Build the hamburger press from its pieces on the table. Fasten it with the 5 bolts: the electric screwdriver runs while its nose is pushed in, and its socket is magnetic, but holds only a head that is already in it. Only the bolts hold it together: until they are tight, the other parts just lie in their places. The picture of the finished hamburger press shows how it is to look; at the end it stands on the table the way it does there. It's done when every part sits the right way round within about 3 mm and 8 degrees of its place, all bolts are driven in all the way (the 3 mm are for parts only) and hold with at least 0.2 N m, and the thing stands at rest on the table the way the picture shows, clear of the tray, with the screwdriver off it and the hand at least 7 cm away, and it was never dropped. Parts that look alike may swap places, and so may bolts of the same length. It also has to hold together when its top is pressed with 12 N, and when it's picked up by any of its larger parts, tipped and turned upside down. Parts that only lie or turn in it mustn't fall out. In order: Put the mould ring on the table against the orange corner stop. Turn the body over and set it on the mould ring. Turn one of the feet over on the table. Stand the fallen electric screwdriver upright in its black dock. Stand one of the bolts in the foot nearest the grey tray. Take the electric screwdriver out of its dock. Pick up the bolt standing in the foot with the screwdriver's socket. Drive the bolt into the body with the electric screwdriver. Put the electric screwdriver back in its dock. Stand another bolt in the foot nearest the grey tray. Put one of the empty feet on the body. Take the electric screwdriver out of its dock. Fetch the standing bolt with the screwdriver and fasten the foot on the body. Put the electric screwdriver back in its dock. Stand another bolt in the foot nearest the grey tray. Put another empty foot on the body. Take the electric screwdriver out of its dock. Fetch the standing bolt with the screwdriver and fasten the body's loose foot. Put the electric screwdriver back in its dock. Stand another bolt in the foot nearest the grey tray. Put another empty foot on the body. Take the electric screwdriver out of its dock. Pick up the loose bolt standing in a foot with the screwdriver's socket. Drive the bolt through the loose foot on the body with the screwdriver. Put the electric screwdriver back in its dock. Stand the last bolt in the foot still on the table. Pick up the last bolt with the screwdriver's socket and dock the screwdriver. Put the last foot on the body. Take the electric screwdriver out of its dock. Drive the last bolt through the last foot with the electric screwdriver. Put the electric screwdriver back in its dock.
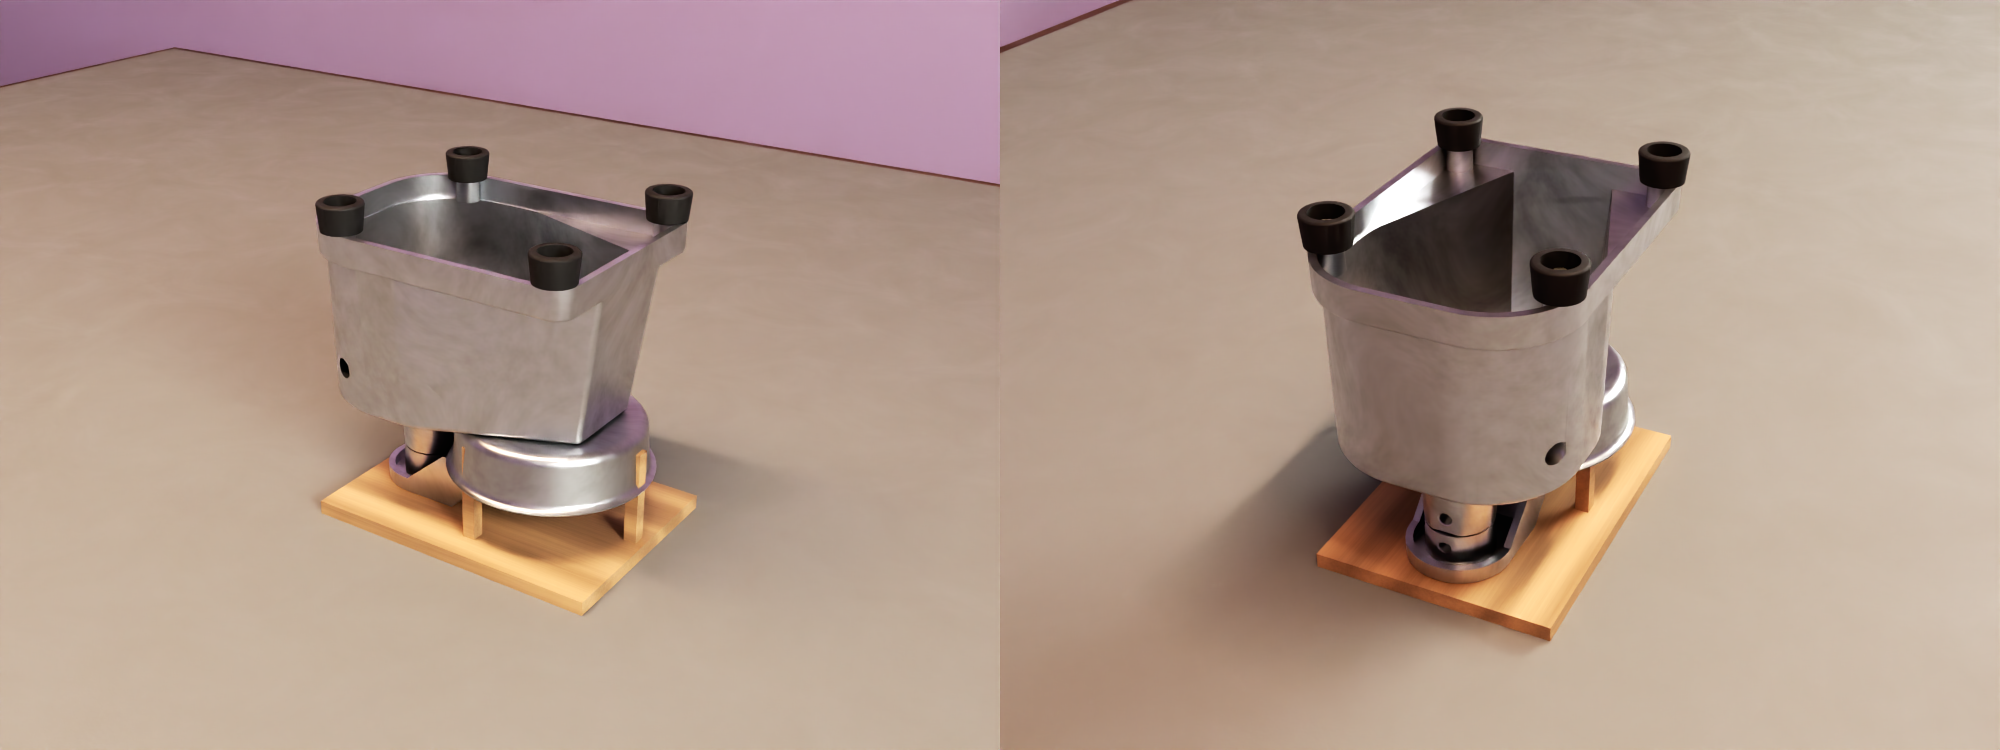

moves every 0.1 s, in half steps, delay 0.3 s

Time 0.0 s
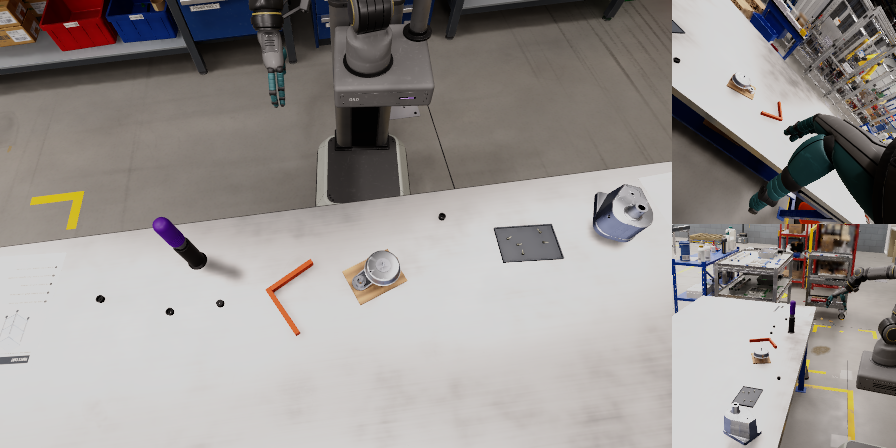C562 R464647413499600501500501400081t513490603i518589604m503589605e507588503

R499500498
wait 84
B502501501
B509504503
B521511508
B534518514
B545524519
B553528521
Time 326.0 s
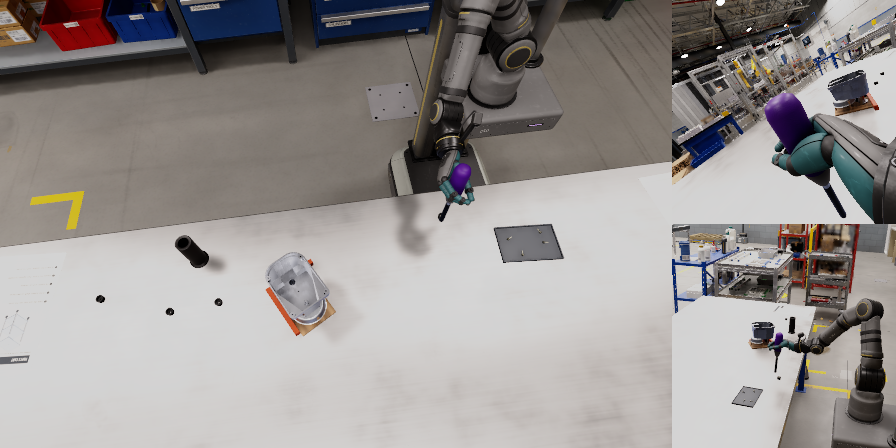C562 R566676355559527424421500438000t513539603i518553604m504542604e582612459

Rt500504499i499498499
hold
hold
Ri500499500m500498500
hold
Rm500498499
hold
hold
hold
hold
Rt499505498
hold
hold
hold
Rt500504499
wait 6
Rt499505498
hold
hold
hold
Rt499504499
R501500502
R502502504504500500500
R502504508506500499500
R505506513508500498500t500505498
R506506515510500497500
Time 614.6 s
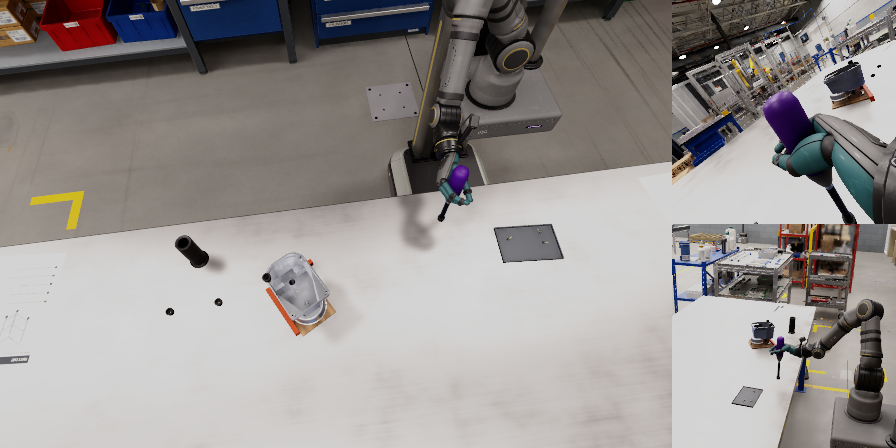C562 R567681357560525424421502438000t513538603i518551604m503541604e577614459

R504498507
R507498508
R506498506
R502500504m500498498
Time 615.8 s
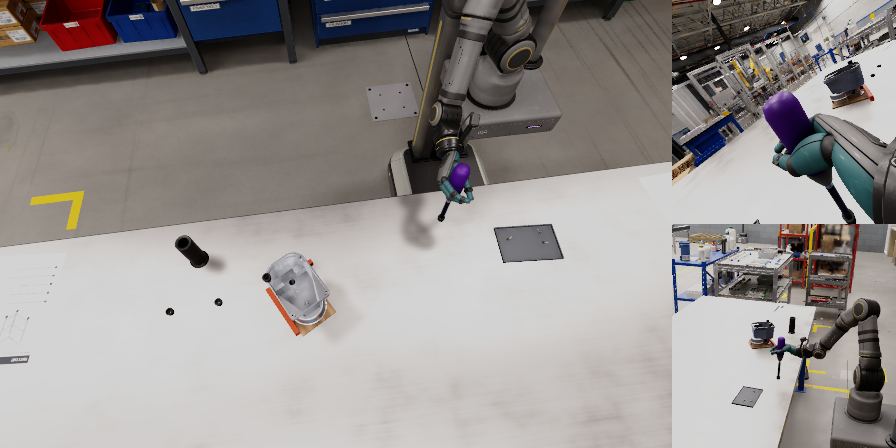C562 R568681358560524424421502438000t513539603i518551603m503541603e583611455

hold
R500502500
R500496500
R499490498
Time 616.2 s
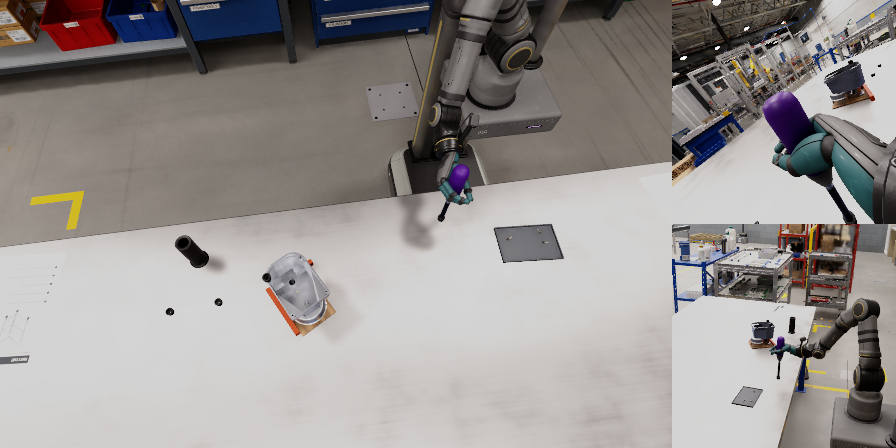C562 R568681358560524424421502438000t513538603i518551603m503541604e582612455

R500486500
R500480496
R499478494
R496480488
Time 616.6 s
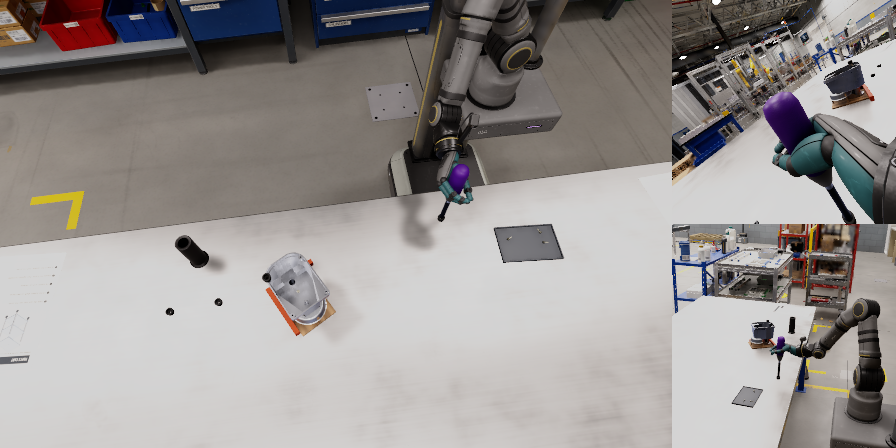C562 R568680358560524424421502438000t513538603i518551603m503541604e582612455

R494484485
R493488483
R494492485503500501500
R496494488
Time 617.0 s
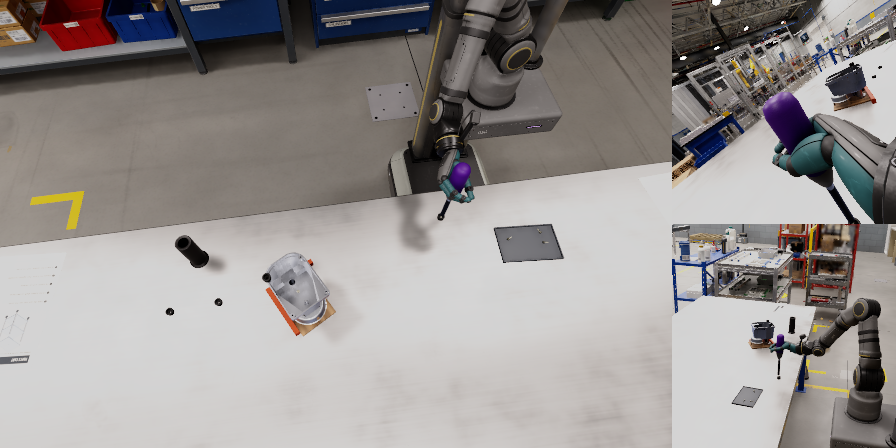C562 R567678357561524424421503438000t513538603i518551603m503541604e584611456

Rm501498498
hold
hold
hold
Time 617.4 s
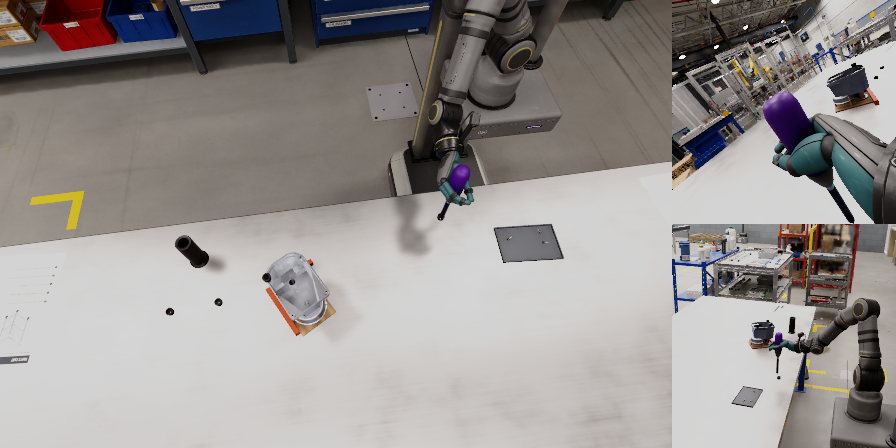C562 R566676355561524424421503438000t513538603i518551603m503541604e584611455

hold
hold
hold
hold
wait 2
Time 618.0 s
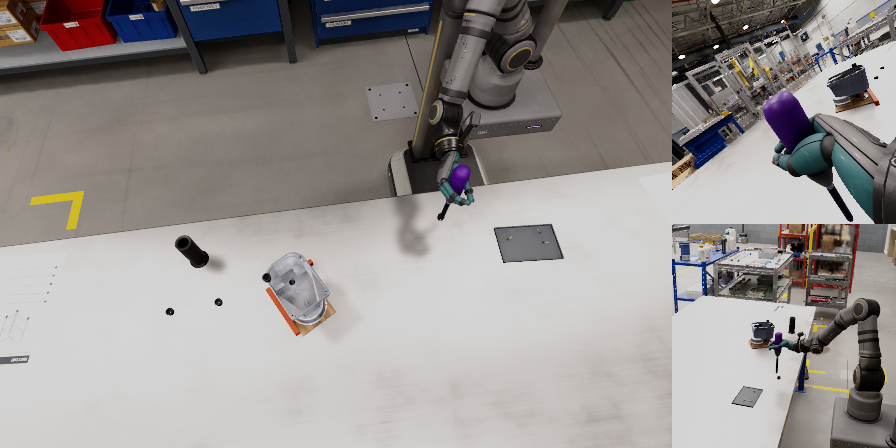C562 R566676354561524424421503438000t513539603i518551603m504541603e584611455

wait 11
Rm500498500
hold
hold
Rm500498499
hold
hold
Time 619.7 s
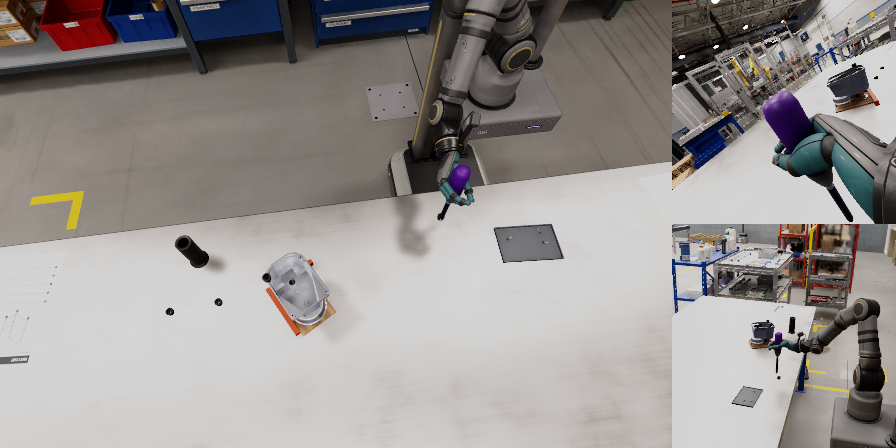C562 R566676354561524424421503438000t513538603i518551603m504542604e584611455

hold
hold
hold
hold
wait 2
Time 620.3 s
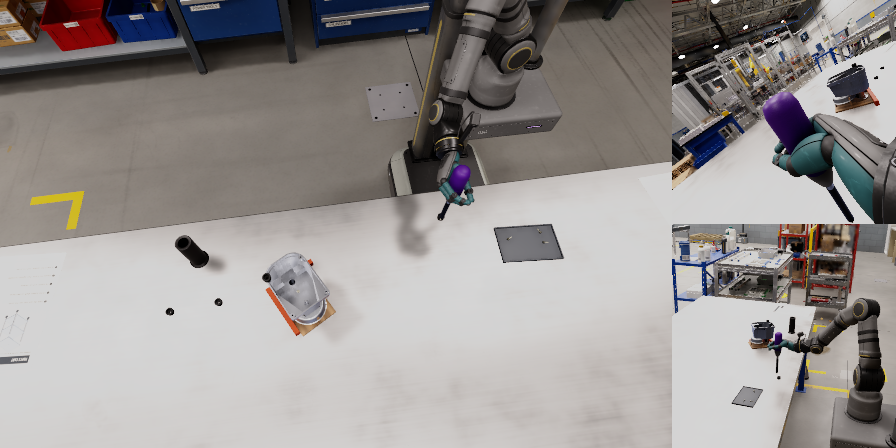C562 R566676354561524424421503438000t513538603i518551603m503541604e584611455

hold
hold
hold
hold
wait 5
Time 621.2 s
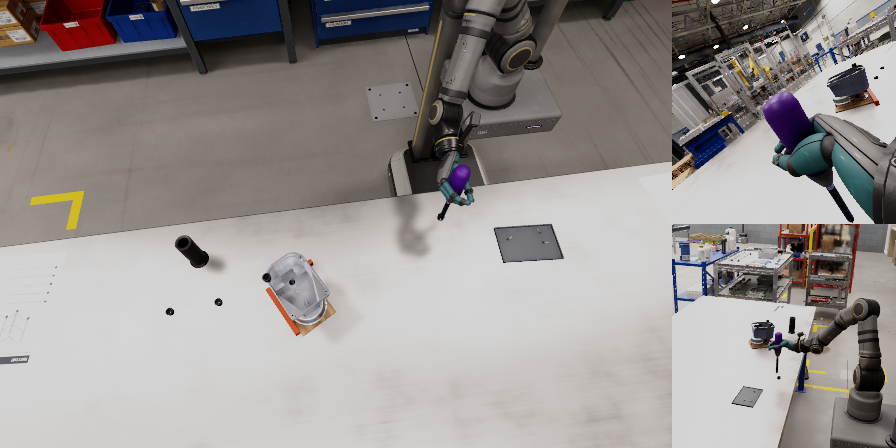C562 R566676354561524424421503438000t513538603i518551603m503541604e584611455

hold
hold
hold
hold
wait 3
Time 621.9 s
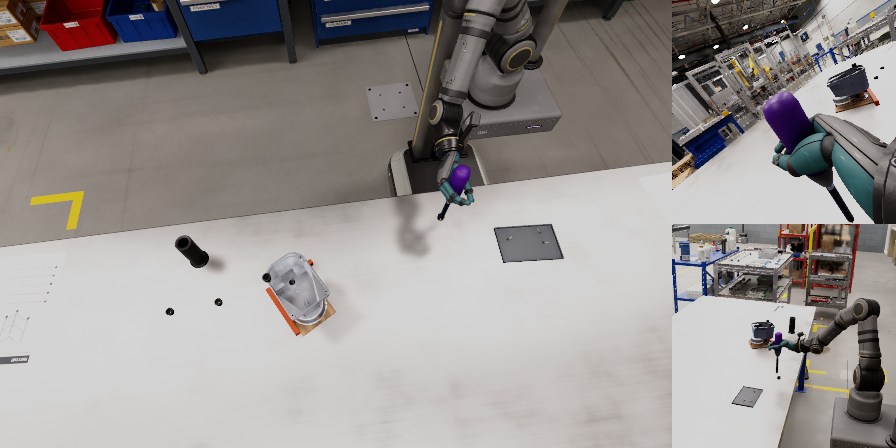C562 R566676354561524424421503438000t513538603i518551603m503541604e584611455

hold
hold
hold
hold
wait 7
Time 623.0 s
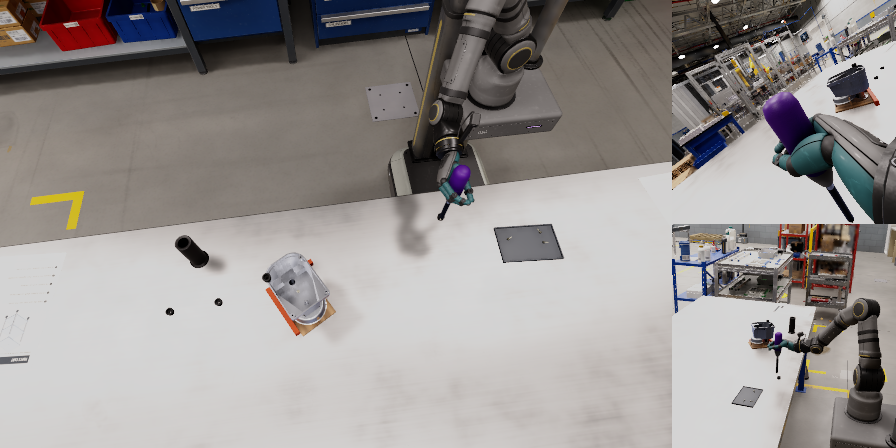C562 R566676354561524424421503438000t513538603i518551603m503541604e584611455

hold
hold
hold
hold
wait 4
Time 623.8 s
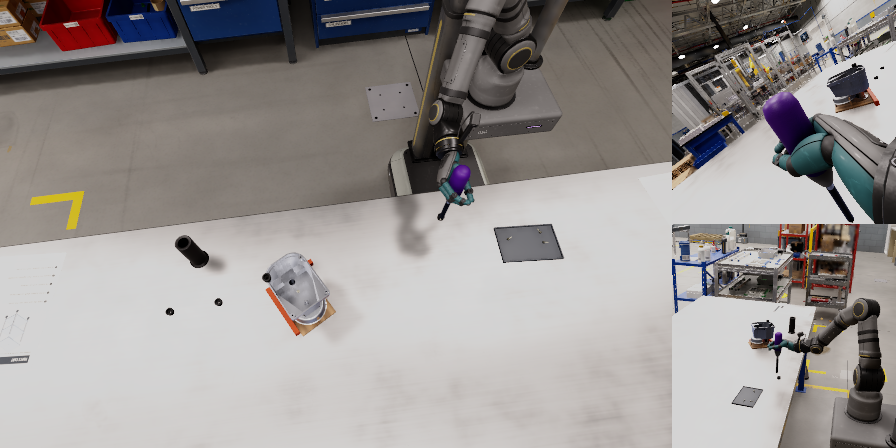C562 R566676354561524424421503438000t513538603i518551603m503541604e584611455

R503486501
R503466501500498500500
R509438500500492500500
R515414499500482500500
R523406497501474502500
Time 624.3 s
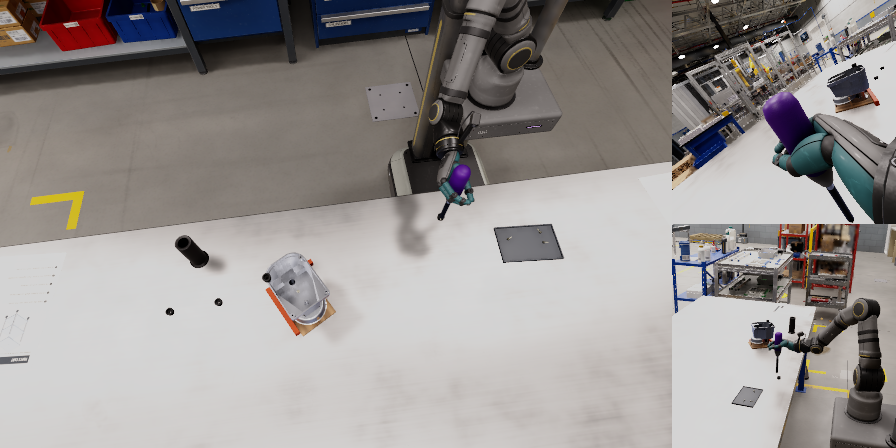C562 R566675354561524424421503438000t513538603i518551603m503541604e584611455

R526408497503468501500
R528416496503466501500
R526422497502464499500
R527426495502464499500
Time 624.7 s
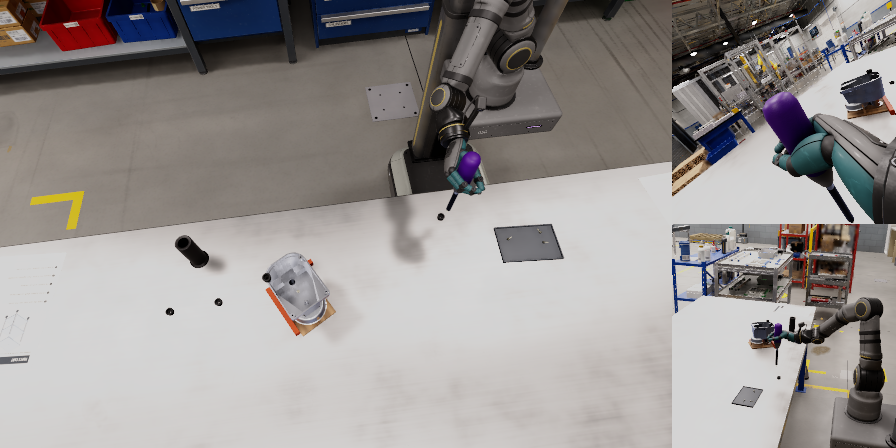C562 R569663354567524430428503431000t513538603i518551603m503541604e591608458

R527428495500464500500
R525430496501466502500
R523434497501468502500
R519440497503474501500
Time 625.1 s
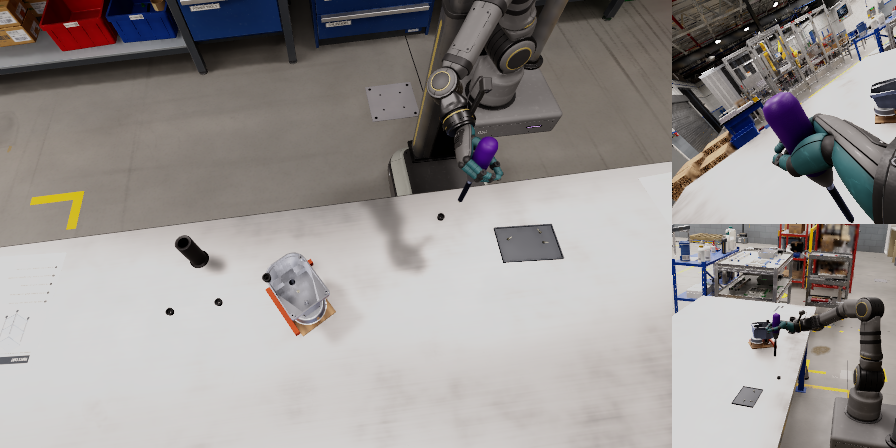C562 R574651354580524445442504419000t513538603i518551603m503541604e594607459

R517448498502480499500
R512460498500488500500
Rm500497499
R504488498
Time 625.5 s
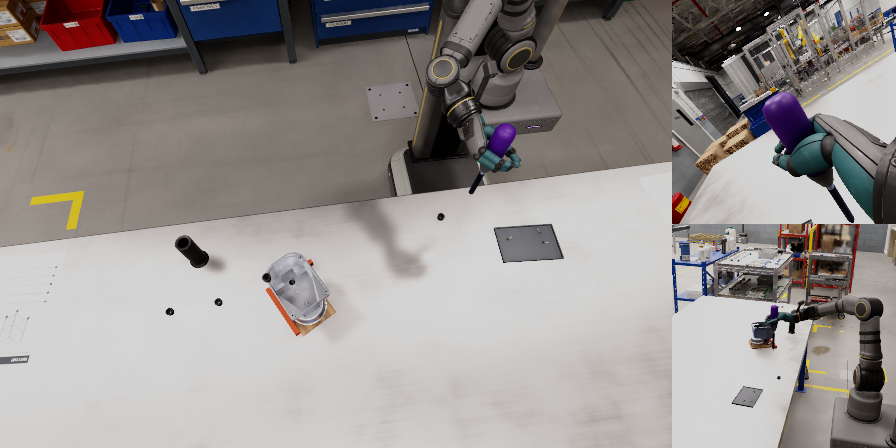C562 R578641354588525459456504410000t513538603i518551603m503541604e593607458

R502496499500498500500
hold
R500498500
hold
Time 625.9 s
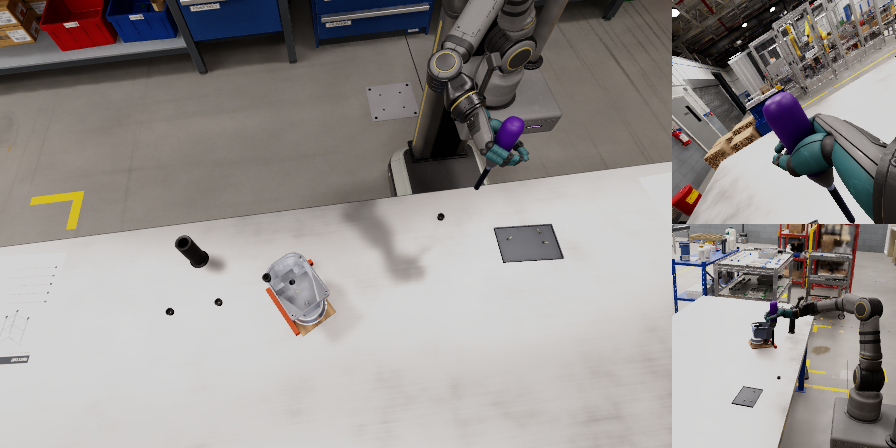C562 R579637354589525462460504409000t513538603i518551603m503541604e593607458

B501498500
B502493500
B504484500
B507474500
B510465499
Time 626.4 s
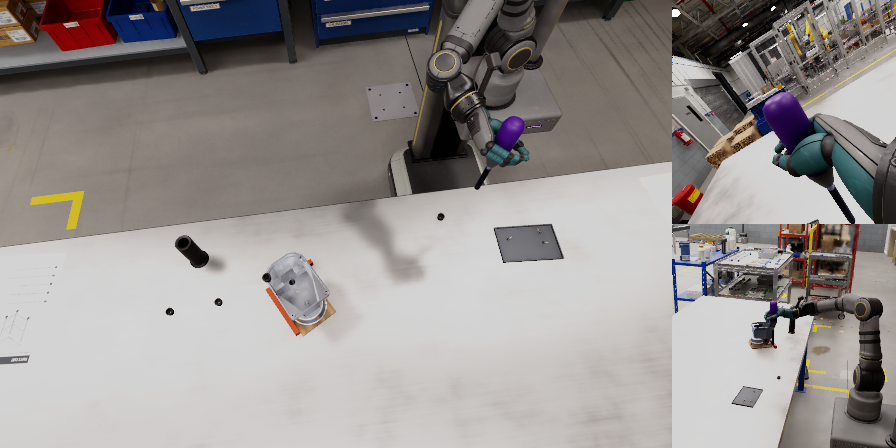C562 R579637354589525463460504408000t513538603i518551603m503541604e592607457

B512458499
B513451499
B515444499
B517438499
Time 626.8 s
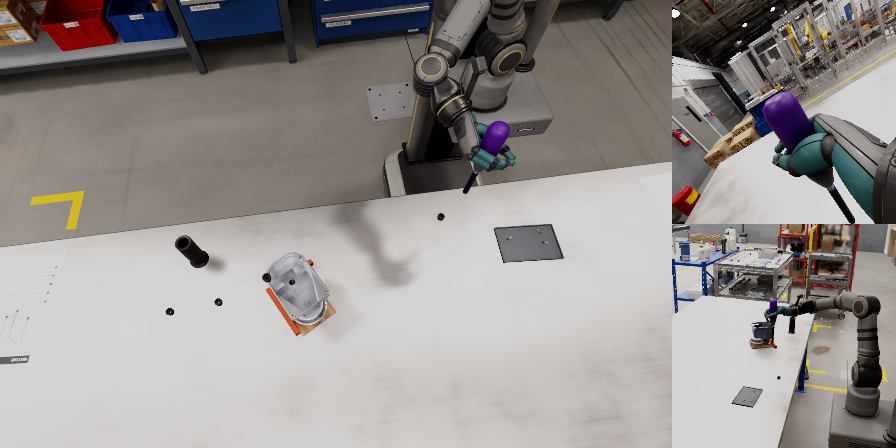C562 R570637351589525462460504408000t513538603i518551603m503541604e584607454

Rm501498498 B519433499
B520429499
B520427499
B521425499
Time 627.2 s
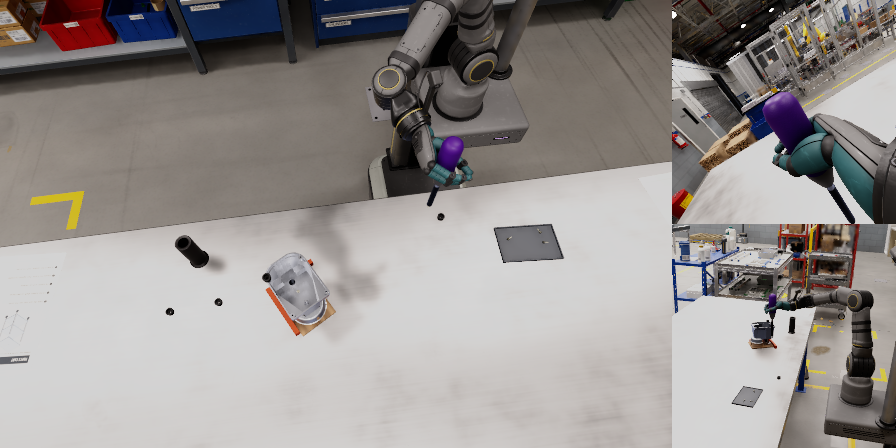C562 R549637343589525462460504408000t513538603i518551603m503541604e563607446

B521425499
B521426499
B520429499
B519432499
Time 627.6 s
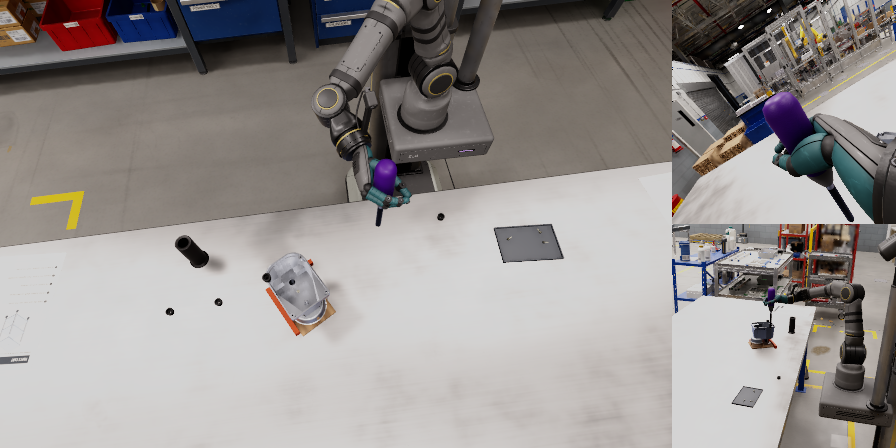C562 R521637332589525462460504409000t513538603i518551603m504541603e535607436

B517435499
B516440499
B515447499
B513455500
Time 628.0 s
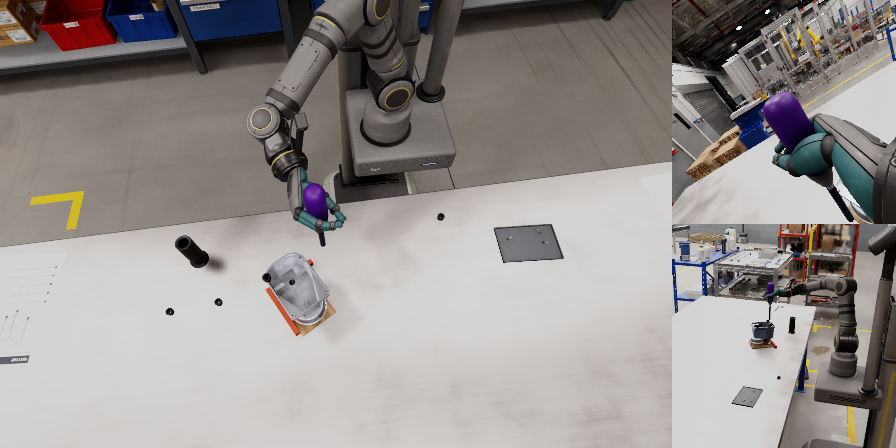C562 R493637322589525462460504409000t513538603i518551603m504541603e507607425

B510462500
B508470500
B506479499
B503489500
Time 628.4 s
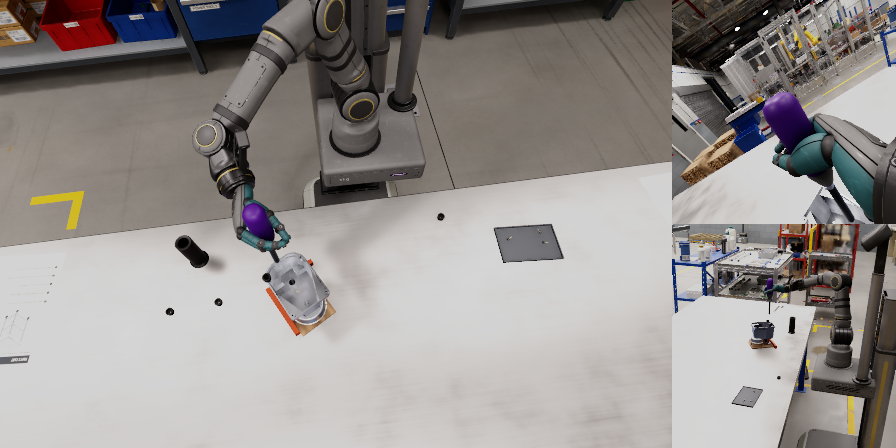C562 R471637314589525462459504409000t513538603i518551603m504541603e486607417

hold
hold
hold
Rm500498499
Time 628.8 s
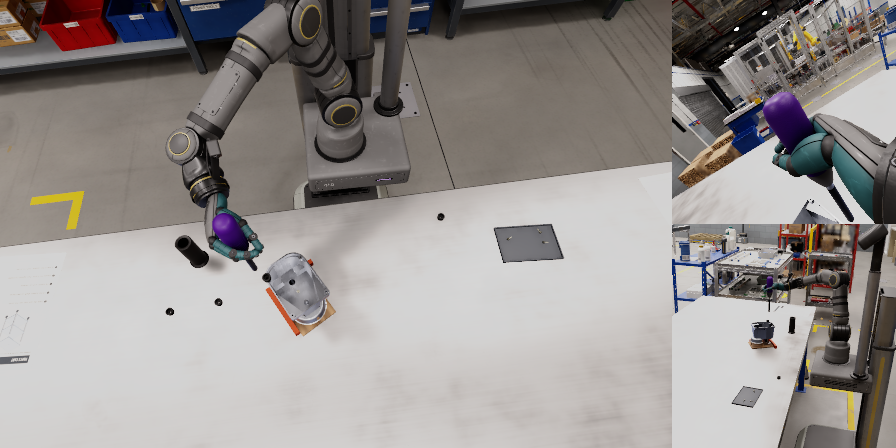C562 R462637310589524462459505409000t513538603i518551603m504541603e477607414

hold
hold
hold
hold
hold
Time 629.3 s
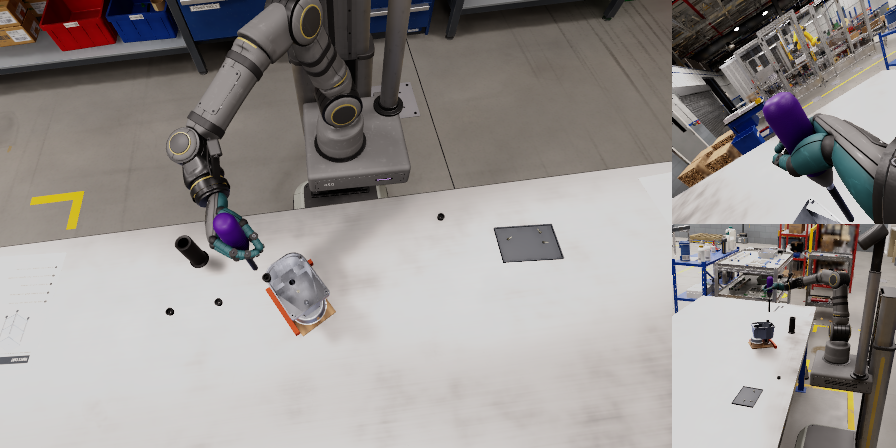C562 R463637311589525462459504409000t513538603i518551603m504541603e477607414

hold
hold
hold
hold
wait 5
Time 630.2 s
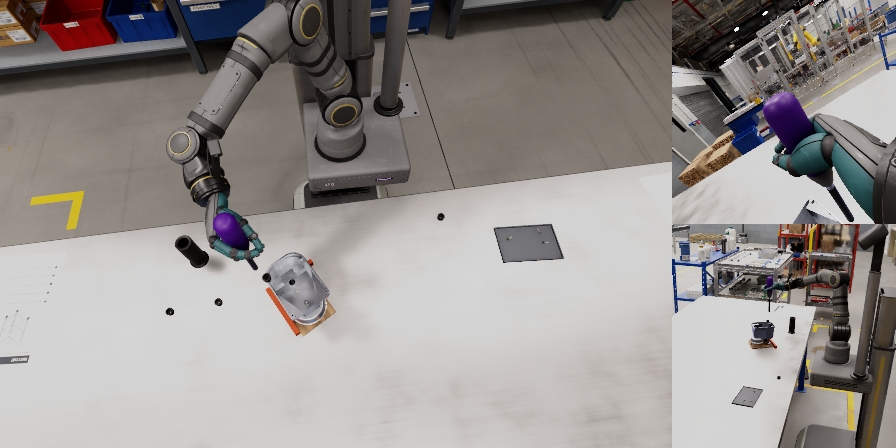C562 R463637311589525462459504409000t513538603i518551603m504541603e477607414

hold
hold
Rm500499500
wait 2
Rm500498499
R503490496
R508478493501498502500
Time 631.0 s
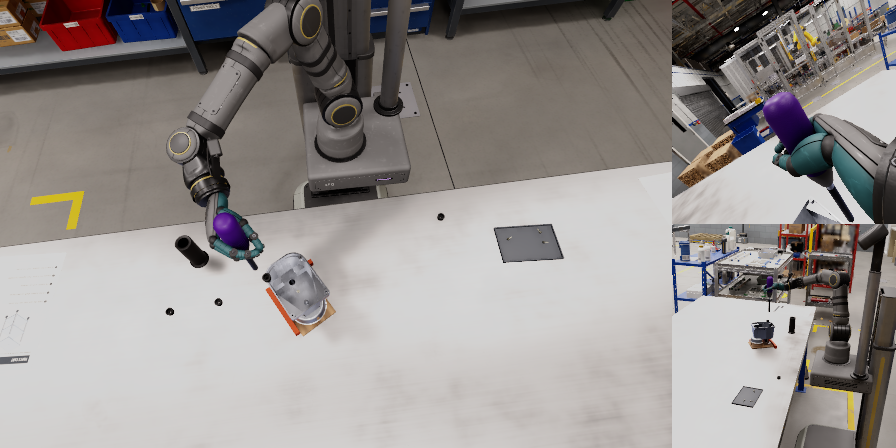C562 R463637311589525462459504409000t513538603i518551603m504542604e477607414

R515486485501496502500
R520510478500494500500
R520534478500494500500
R514544483
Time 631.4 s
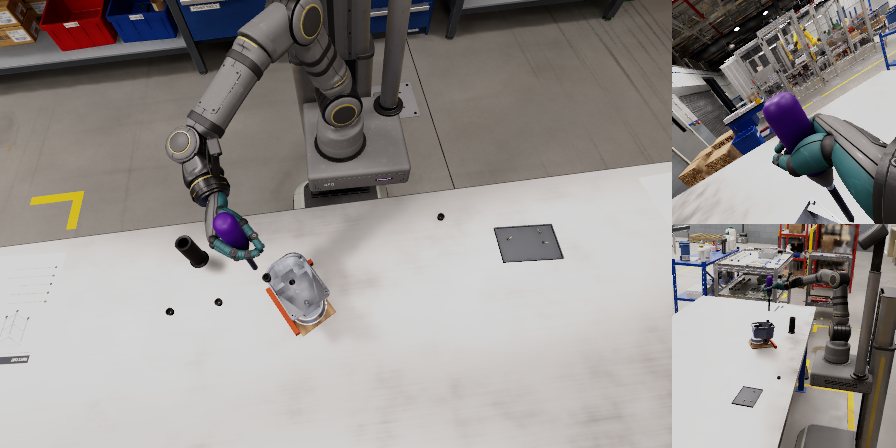C562 R463635310589525462460504409000t513538603i518551603m504541604e478607414

R507536492
hold
hold
hold
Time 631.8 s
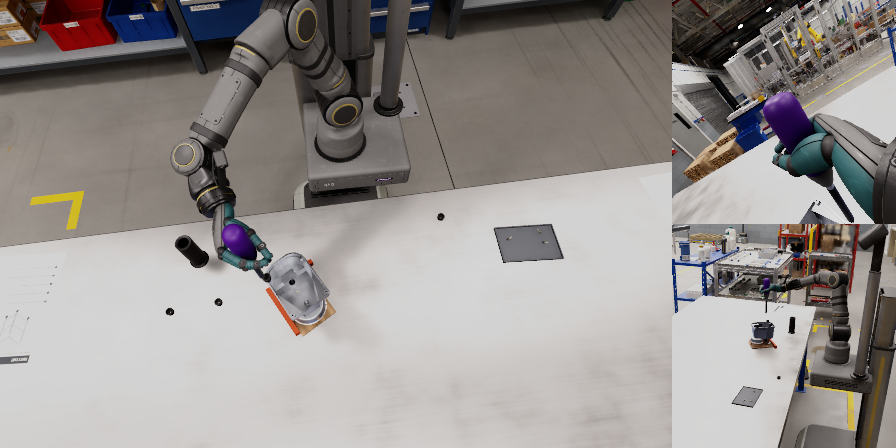C562 R466640307590524465463504407000t513538603i518551603m504541604e475608412

hold
hold
hold
hold
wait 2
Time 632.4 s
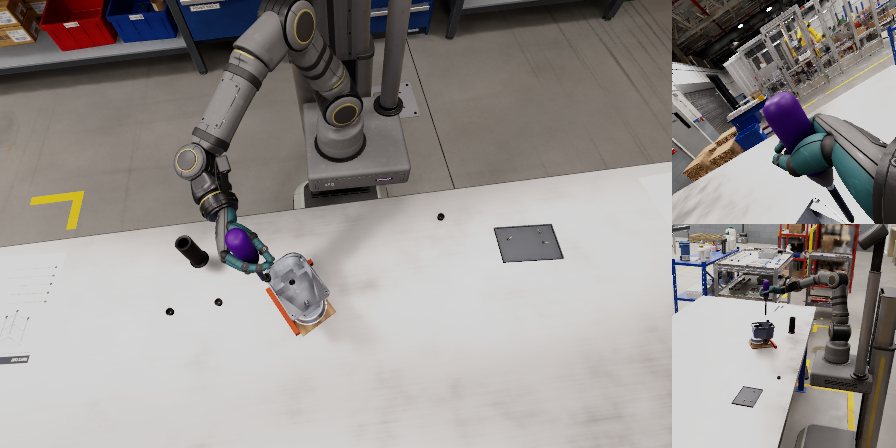C562 R466642307590525465463504407000t513538603i518551603m504541604e474609412

hold
hold
hold
hold
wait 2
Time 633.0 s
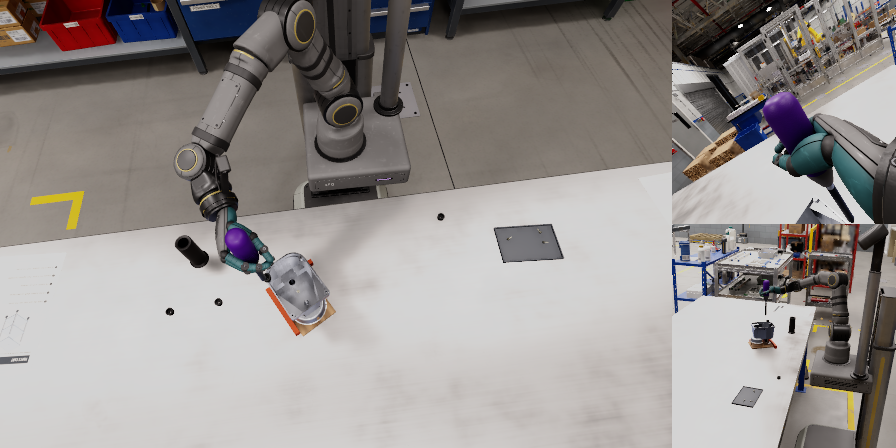C562 R466641307590525465463504407000t513538603i518551603m504541604e474609412

hold
hold
hold
hold
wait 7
